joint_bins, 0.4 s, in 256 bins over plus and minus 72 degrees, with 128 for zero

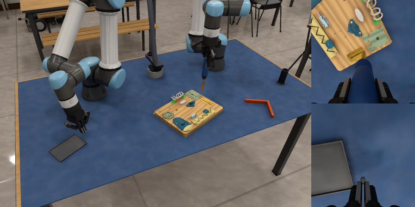R joints -51 -7 143 133 78 -69, 399 -546 65, 14 16 -98, -31 94 11, 2. L joints 25 -10 111 101 90 104, 375 126 265, -1 0 -100, -98 18 1, 32. Camera 1337 -578 925, -71 31 -63, 40 92 1

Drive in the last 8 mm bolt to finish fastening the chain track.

143 131 119 108 133 164 0 141 138 114 124 128 111 0
